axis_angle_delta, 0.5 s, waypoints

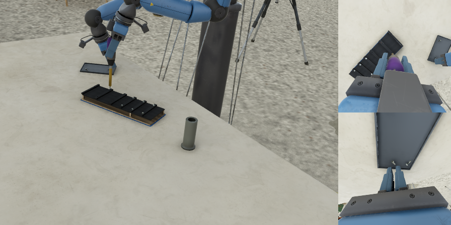R 345 -166 33, -34 12 -93, -33 -94 0, 10. L 482 44 187, 30 -18 -94, -54 -84 -1, 37. Base. Camera 1222 1280 735, -57 -67 -48, -79 61 9

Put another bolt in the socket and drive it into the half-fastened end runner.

right position: 0.0 0.0 0.0; gripper: 1.0
left position: 0.1 0.1 -0.5; gripper: 2.7
base: 0.0 0.0 0.0
